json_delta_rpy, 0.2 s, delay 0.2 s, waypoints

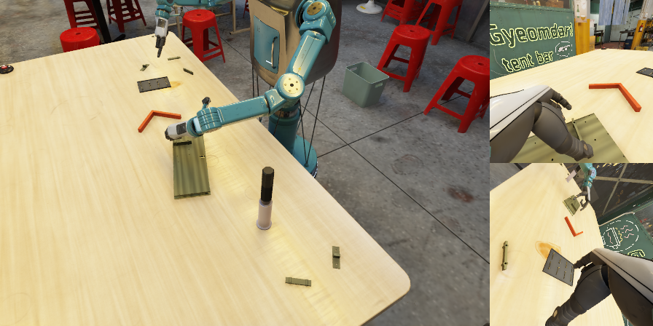R 499 -370 123, 20 -15 -97, 51 86 -3, 72, tips 15 -12 123, 16 106 124, 6 44 75. L 637 216 66, -20 -54 -82, -94 33 1, 52, tips 16 -1 125, 15 -93 126, 6 -43 74. Base. Camera 883 1118 833, -35 -61 -71, -87 49 1

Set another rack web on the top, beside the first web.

{"right": {"position": {"x": -37.1, "y": -60.3, "z": -9.5}, "rotation": {"roll": -1.5, "pitch": -1.9, "yaw": 11.4}, "grip": 0.74, "thumb": {"thumb_x": -0.2, "thumb_y": 0.4, "thumb_z": 0.1}, "index": {"index_x": 0.2, "index_y": 0.1, "index_z": 0.4}, "middle": {"middle_x": 0.0, "middle_y": -0.5, "middle_z": -0.5}}, "left": {"position": {"x": -0.3, "y": -0.2, "z": -0.2}, "rotation": {"roll": -0.1, "pitch": 0.0, "yaw": 0.0}, "thumb": {"thumb_x": 0.1, "thumb_y": -0.3, "thumb_z": -0.1}, "index": {"index_x": 0.1, "index_y": -0.2, "index_z": 0.0}, "middle": {"middle_x": 0.0, "middle_y": -0.1, "middle_z": -0.3}}, "base": {"forward": 0.4, "left": 0.5, "turn_left": 0.0}}
